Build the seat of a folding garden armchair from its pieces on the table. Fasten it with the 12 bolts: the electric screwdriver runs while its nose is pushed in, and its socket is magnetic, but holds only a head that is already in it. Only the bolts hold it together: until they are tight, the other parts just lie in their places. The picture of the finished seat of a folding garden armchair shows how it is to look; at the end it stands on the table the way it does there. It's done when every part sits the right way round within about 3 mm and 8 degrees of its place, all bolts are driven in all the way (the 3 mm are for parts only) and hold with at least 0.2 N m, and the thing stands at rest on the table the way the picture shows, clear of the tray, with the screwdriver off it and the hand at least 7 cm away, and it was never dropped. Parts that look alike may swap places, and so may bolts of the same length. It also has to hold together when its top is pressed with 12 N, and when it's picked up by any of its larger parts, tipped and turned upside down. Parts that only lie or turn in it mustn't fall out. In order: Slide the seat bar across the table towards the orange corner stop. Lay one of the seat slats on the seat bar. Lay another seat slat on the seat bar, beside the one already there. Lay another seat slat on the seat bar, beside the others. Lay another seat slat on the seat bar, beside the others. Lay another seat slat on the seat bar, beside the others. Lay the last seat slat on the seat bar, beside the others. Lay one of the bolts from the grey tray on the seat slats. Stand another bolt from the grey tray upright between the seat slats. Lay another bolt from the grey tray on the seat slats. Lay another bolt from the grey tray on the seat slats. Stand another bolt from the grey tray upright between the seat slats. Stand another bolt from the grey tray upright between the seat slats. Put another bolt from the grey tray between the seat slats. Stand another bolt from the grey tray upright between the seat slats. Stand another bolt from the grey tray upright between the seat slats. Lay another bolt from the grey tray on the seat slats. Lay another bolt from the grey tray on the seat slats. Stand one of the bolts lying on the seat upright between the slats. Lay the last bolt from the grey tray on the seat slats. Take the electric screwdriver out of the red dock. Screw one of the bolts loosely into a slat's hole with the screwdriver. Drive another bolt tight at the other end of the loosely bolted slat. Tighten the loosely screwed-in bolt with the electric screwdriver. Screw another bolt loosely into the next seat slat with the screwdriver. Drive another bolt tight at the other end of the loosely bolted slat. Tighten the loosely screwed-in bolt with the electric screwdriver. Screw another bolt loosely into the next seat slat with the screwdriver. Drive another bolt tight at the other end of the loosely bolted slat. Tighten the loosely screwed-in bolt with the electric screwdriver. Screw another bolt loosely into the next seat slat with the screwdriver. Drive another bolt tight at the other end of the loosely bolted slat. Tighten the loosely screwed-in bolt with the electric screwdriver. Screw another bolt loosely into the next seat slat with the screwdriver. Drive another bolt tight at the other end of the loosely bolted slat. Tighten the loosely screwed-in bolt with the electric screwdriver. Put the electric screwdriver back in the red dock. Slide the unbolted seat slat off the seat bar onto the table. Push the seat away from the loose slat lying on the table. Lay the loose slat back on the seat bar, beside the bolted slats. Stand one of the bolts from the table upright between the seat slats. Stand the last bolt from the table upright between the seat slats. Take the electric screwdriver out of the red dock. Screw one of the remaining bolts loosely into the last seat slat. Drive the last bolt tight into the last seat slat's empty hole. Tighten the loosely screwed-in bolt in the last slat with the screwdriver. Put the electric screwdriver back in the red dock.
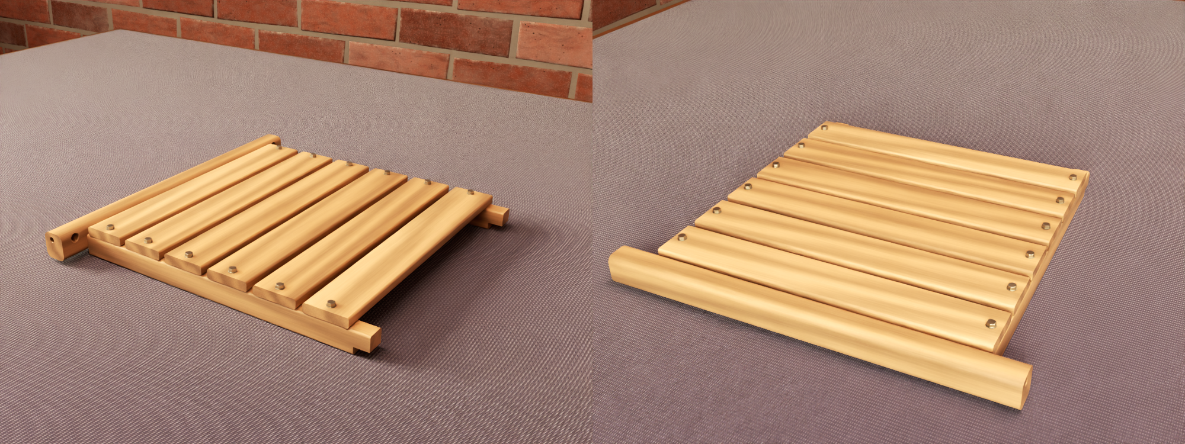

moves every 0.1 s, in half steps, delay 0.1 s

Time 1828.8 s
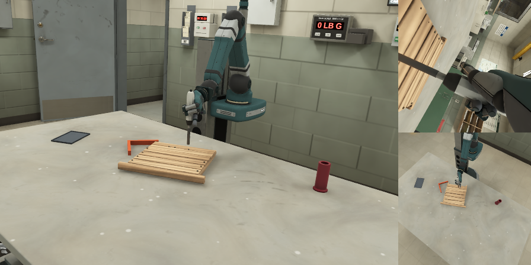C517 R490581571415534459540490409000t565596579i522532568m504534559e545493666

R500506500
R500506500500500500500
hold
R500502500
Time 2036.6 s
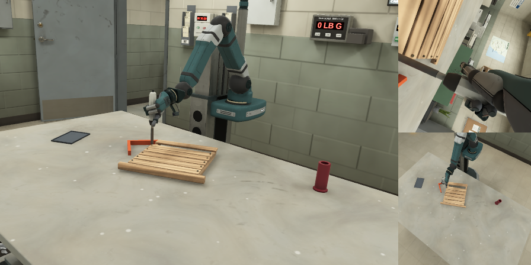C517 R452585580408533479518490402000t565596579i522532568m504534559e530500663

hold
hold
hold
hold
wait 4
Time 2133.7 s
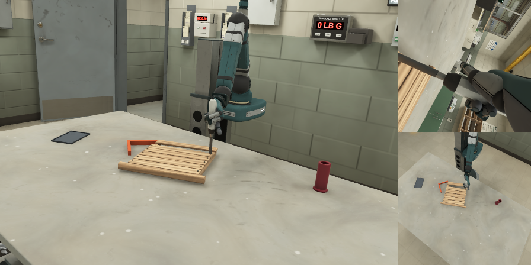C517 R512586558423534446554488416000t565596579i522532568m504534559e550495659

hold
hold
hold
hold
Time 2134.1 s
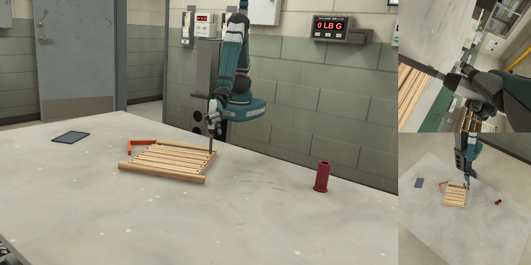C517 R512586558423534446554488417000t565596579i522532568m504534559e550495659

hold
hold
hold
hold
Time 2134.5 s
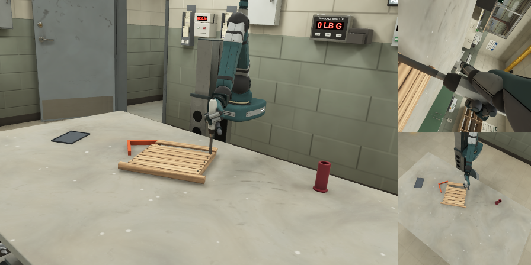C517 R512586558423534446554488417000t565596579i522532568m504534559e550495659

hold
hold
hold
hold
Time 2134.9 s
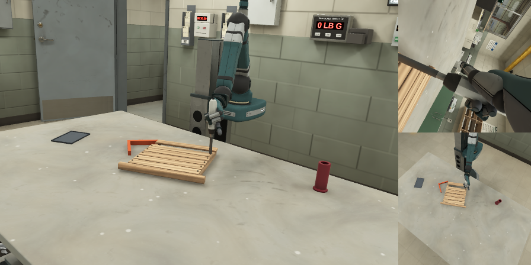C517 R512586558423534446554488417000t565596579i522532568m504534559e550495659

hold
hold
hold
hold
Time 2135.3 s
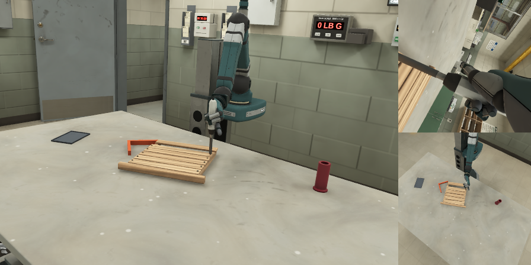C517 R512586558423534446554488417000t565596579i522532568m504534559e550496659

hold
hold
hold
hold
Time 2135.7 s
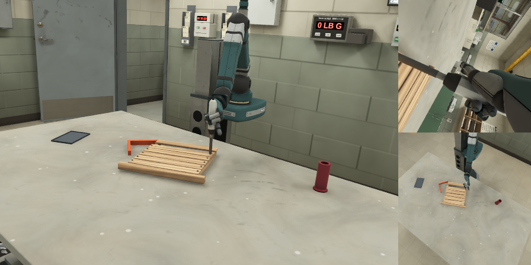C517 R512586558423534446554488417000t565596579i522532568m504534559e550495659

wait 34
R500504500
R500510500
R502514502
R502514502
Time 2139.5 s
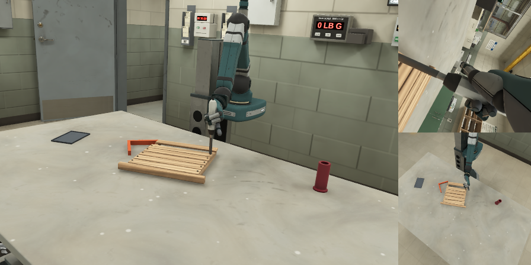C517 R512586558423534446554488416000t565596579i522532568m504534558e550496658

hold
hold
hold
R500508500
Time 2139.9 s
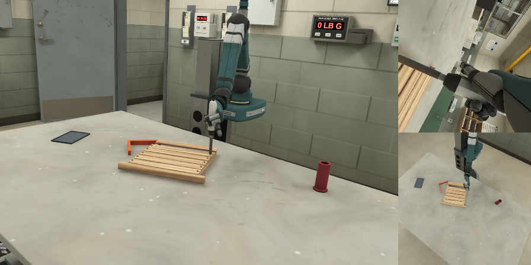C517 R512587558424535446554488416000t565596579i521532568m504534558e550496658

hold
R500510502
hold
hold
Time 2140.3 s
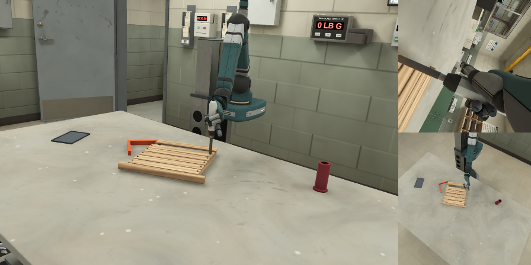C517 R512587558424535446554488417000t565596579i521532568m504534558e549496658

hold
hold
hold
hold
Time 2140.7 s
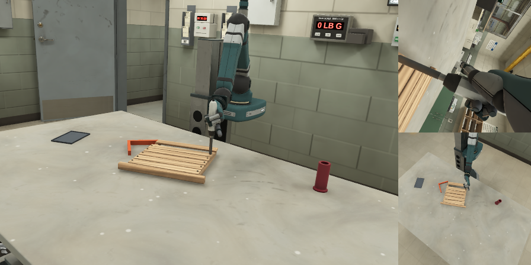C517 R512587558424535446554488417000t565596579i521532568m504534558e549496658

R500510502
hold
hold
hold
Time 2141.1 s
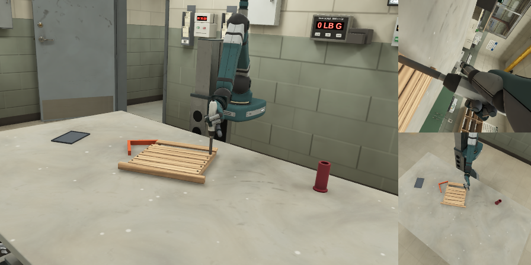C517 R512587558424535446554488417000t565596579i521532568m504534558e549496658

hold
hold
hold
hold
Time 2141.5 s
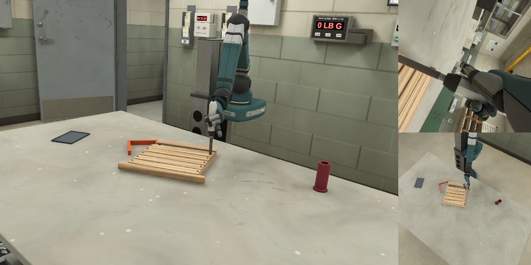C517 R512588558424535446554488417000t565596579i521532568m504534558e549496658

hold
R498510502
hold
hold
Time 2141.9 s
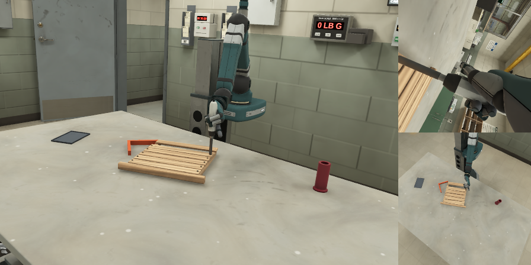C517 R512588558424535445554488417000t565595579i521532569m504534559e550496658

hold
R498508502
hold
R500510502
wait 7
R498512502
hold
R500510502
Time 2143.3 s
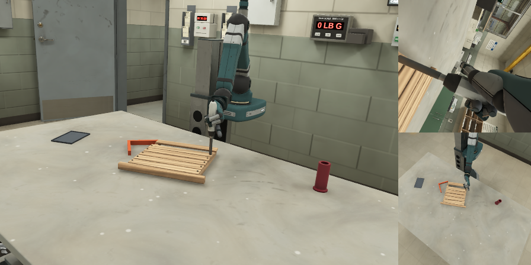C517 R512588558424535446553487416000t565596579i521532569m504534559e549496657

hold
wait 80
R502508500502498504500
R512502492506494510500
R522498486512490518500
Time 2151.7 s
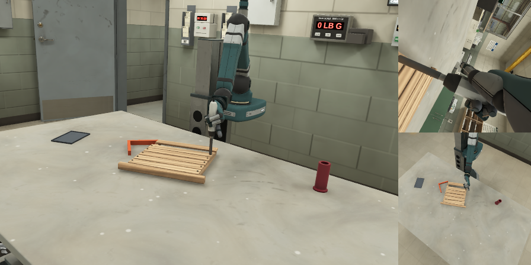C517 R512588558423534445554489417000t565596579i521532569m504534559e549496658

R530498480516486524500
R534502476520484528500
R536506474522482528500
R538510476522482526500
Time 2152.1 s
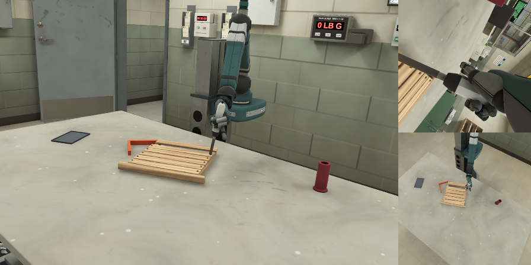C517 R519586552424527441564512424000t565596579i521532568m504534559e552496658

R540514478524480526500
R540516478524480524500
R538520480526480522500
R532518482524482520500
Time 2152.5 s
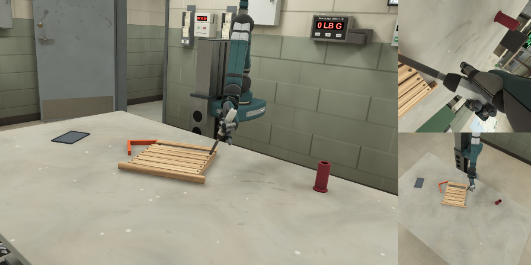C517 R526588548427525436568532434000t565596579i521532568m504534558e554496657

R524506486518486514500
R512492494508494504500
R496480506492504492500
R484470514482512484500
